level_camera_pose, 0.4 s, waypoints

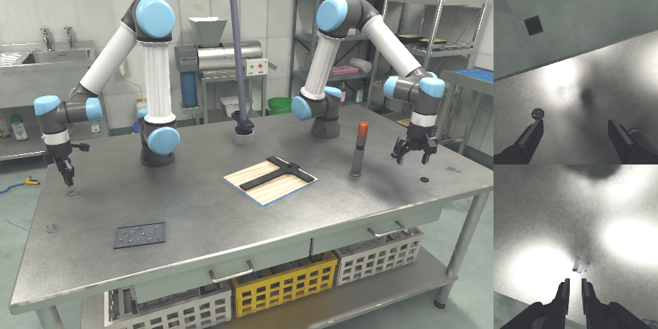R -642 637 1067, 0 100 0, 71 0 -71, 17. L 605 590 1116, 0 100 0, -100 0 -6, 85. Camera 700, 0 48 88, 100 0 0
R340659517500600500571500429017 L651648529500600500400500494085

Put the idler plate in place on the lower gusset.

R340659517500600500571500429016 L675646538500600501415500447085
